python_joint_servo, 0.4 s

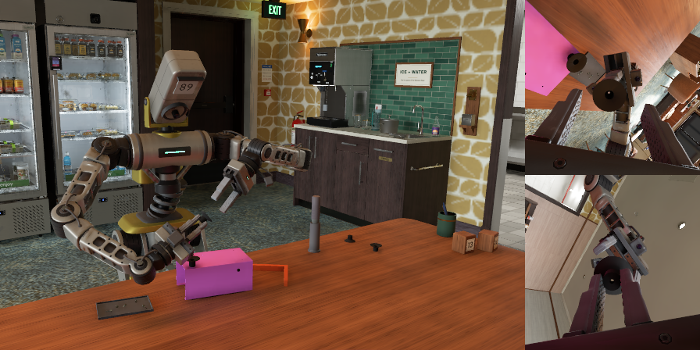R joints 51 37 -75 71 9 78 105, 450 -63 998, -14 87 48, -66 -44 61, 18. L joints 82 40 -72 107 -81 58 93, 452 3 1049, 14 -72 -68, 44 -57 69, 64. Torso joints 397. Base. Camera 1692 -629 1411, -83 52 -20, 53 85 2
right.servo_j([0.890, 0.638, -1.306, 1.244, 0.159, 1.355, 1.830])
right.gripper.move(0.018)
left.servo_j([1.434, 0.698, -1.265, 1.865, -1.410, 1.012, 1.628])
left.gripper.move(0.064)
torso.move(0.397)
base.move(0.000, 0.000, 0.000)

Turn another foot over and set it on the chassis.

right.gripper.move(0.010)
left.servo_j([1.405, 0.618, -1.319, 1.859, -1.521, 0.948, 1.706])
